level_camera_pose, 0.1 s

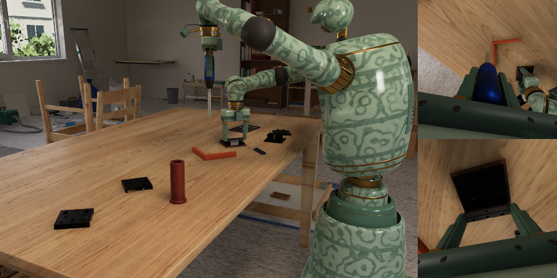R 109 388 1541, 0 100 -1, 95 0 33, 77. L 1 106 1325, 0 100 -1, -5 1 100, 35. Base. Camera 427, 0 25 97, 100 0 0
R527597635500600499595500533077 L500526581500600499495501600035 B500500500

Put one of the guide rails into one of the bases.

R527598635500600499595500533067 L500526581500600499495501600000
